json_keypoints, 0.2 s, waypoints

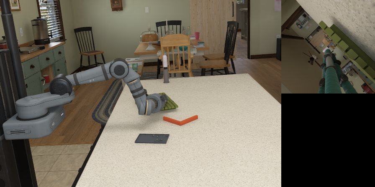R 666 432 75, 32 94 -14, -5 -13 -99, 5. Base. Camera 721 -1412 631, -10 96 -27, 99 8 -8
{"arm": {"points": [626.7, 320.1, 91.7, 666.1, 434.0, 87.1, 665.0, 430.7, 62.3]}, "base": [0.0, 0.0, 0.000]}

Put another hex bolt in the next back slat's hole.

{"arm": {"points": [617.7, 323.6, 84.5, 656.8, 437.3, 77.4, 655.9, 434.6, 57.6]}}
